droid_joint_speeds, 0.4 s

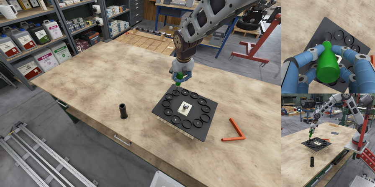R joints -34 30 105 -22 33 112, 775 289 267, 31 -3 -95, 45 -88 18, 11, tips 21 -14 144, 18 13 144, -18 4 141, -18 -5 142. Torso joints 475. Base. Head 30 48. Camera 247 229 684, 58 33 -74, 50 -87 0

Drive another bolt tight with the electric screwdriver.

[0.00, -0.01, 0.00, 0.00, 0.01, 0.00, 1.00, 0.000, 0.000, 0.000, 0.000, 0.000, 0.000, 0.000, 0.000, 0.000, 0.000, 0.000, 0.000, 0.000, 0.000, 0.000, 0.000, 0.00, 0.00]
